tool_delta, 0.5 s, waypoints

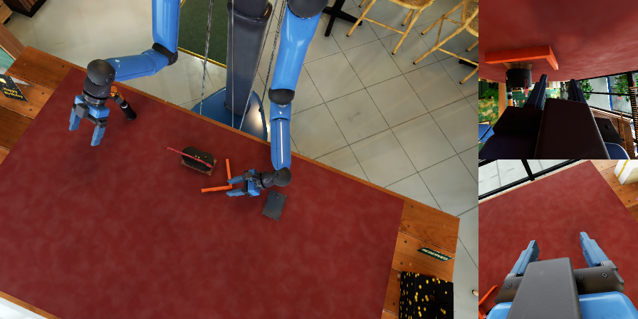R -454 861 355, -41 67 -61, -83 0 56, 84. L 44 1077 227, -81 58 -8, -7 -22 -97, 44. Base. Camera 1154, 7 95 31, 100 -7 0

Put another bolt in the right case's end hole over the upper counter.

L534528487485485460501 B500500500
